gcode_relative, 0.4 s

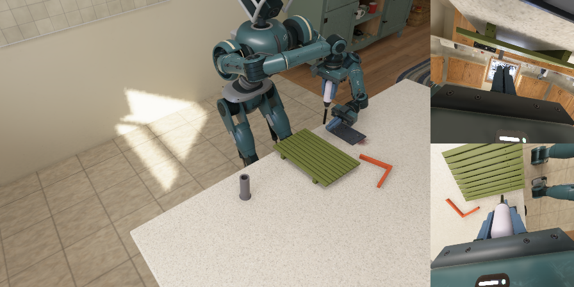R 471 -20 278, 1 0 -100, -100 0 -1, 33. L 471 22 86, 0 -97 -26, 100 2 -6, 2. Base. Camera 1204 -991 1010, -67 38 -64, 56 83 -9

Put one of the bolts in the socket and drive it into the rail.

T1 G91 G1 X0.0 Y0.0 Z0.0 A0.0 B0.0 C0.0 S0.0
T2 G91 G1 X-0.2 Y-26.1 Z13.9 A-7.1 B-2.8 C-0.2 S0.3
